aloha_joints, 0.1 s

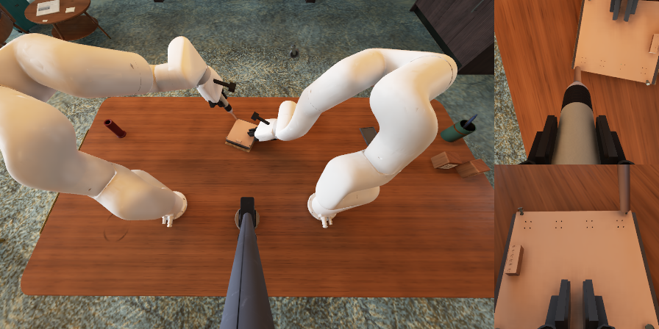R joints 12 12 22 143 130 28 -159, 413 -27 57, 31 71 -64, 92 -40 0, 10. L joints 33 -10 -9 137 19 37 84, 479 116 210, 19 -32 -93, -94 22 -27, 31. Camera -100 0 786, 42 0 -91, 0 -100 0
[0.570, -0.167, -0.163, 2.383, 0.336, 0.637, 1.468, 0.35, 0.209, 0.212, 0.391, 2.504, 2.265, 0.492, -2.779, 0.11]

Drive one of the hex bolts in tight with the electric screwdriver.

[0.571, -0.161, -0.162, 2.388, 0.337, 0.630, 1.468, 0.00, 0.211, 0.220, 0.390, 2.503, 2.267, 0.488, -2.781, 0.11]
